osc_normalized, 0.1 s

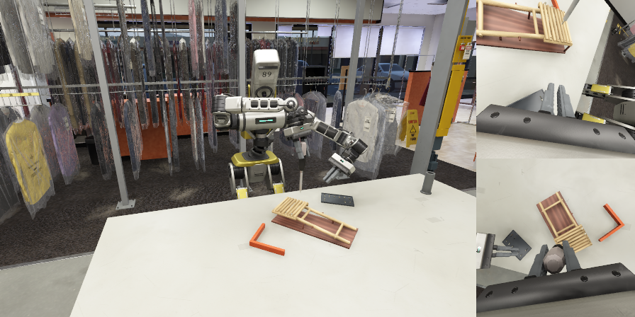R 518 21 280, 35 17 -92, 42 -91 -1, 27. L 443 190 115, 1 -71 -70, -90 -31 30, 8. Base. Camera 1436 -471 630, -92 22 -34, 24 97 -2

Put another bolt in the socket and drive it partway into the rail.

[0.059, -0.103, -0.015, 0.000, 0.000, 0.000, 0.99, -0.024, 0.058, -0.039, 0.160, 0.066, 0.101, 0.84, 0.000, 0.000, 0.000]
